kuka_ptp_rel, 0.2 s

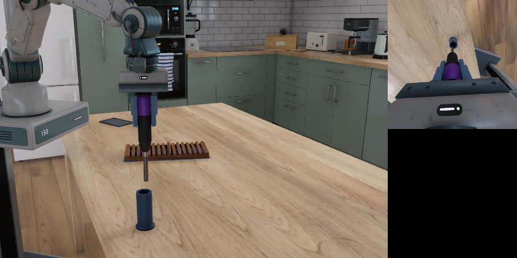R joints 44 48 30 68 -22 71 -128, 615 -288 273, -2 2 -100, -92 -40 1, 31. Torso joints 565. Base. Camera 990 -1156 513, -27 93 -27, 96 28 0

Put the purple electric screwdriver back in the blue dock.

PTP_REL {A1 0.47, A2 -0.20, A3 0.23, A4 0.68, A5 0.21, A6 -0.99, A7 -0.13}
GRIP(21.5)
